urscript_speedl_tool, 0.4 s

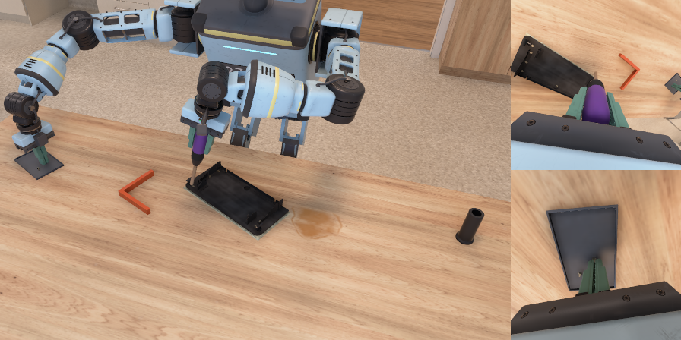R -684 927 1132, 3 100 -2, 53 0 85, 2. L -135 700 920, -22 97 12, -92 -25 29, 34. Base. Camera 942, 1 65 76, 100 -1 0

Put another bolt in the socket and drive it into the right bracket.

speedl(in_tool([-0.057, 0.012, -0.043, 0.01, -0.10, -0.36]), a=5) # right
rq_move(255) # right
speedl(in_tool([0.000, 0.000, -0.002, 0.00, 0.00, 0.00]), a=5) # left
rq_move(196) # left
set_base([0.000, 0.000, 0.000])
